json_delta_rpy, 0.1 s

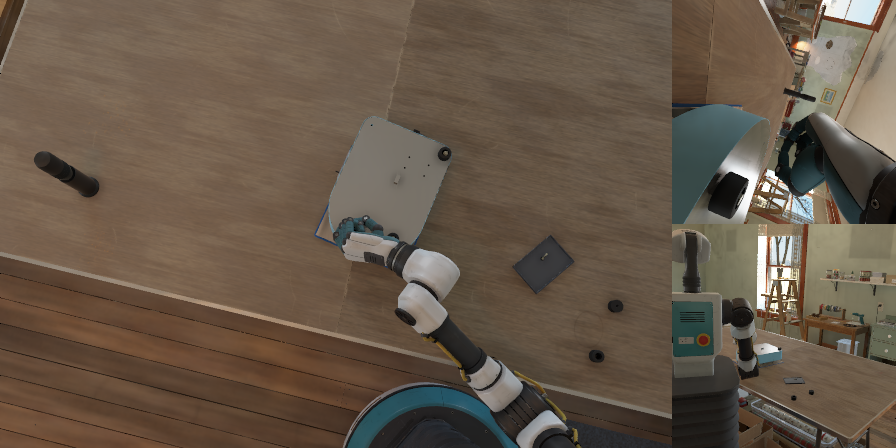R 653 -299 123, 78 -44 -46, 49 87 0, 0, tips 19 41 106, 19 54 108, 7 45 63, -10 43 56, -22 42 51. Base. Camera 514 -107 1259, 13 -14 -98, -72 -69 0

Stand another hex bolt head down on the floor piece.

{"arm": {"position": {"x": 0.0, "y": 0.0, "z": -4.0}}}
